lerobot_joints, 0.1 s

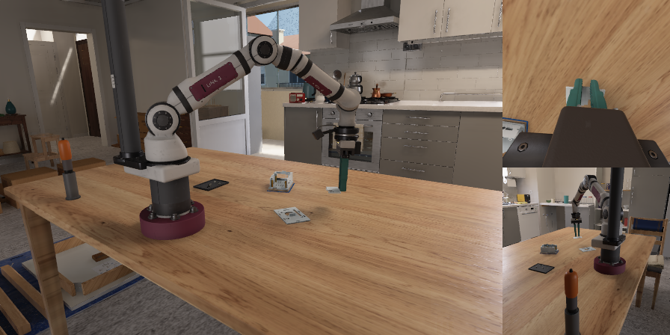R joints 38 53 72 -22 68 1, 376 -312 68, -7 0 -100, -83 -55 6, 12. Camera -507 -701 372, 74 62 -25, 63 -77 -3
{"j1.pos": 38.3, "j2.pos": 52.8, "j3.pos": 72.4, "j4.pos": -21.8, "j5.pos": 68.3, "j6.pos": 1.3, "grip.pos": 15}

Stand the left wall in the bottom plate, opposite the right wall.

{"j1.pos": 36.9, "j2.pos": 50.8, "j3.pos": 75.3, "j4.pos": -21.9, "j5.pos": 68.1, "j6.pos": 9.4, "grip.pos": 12}
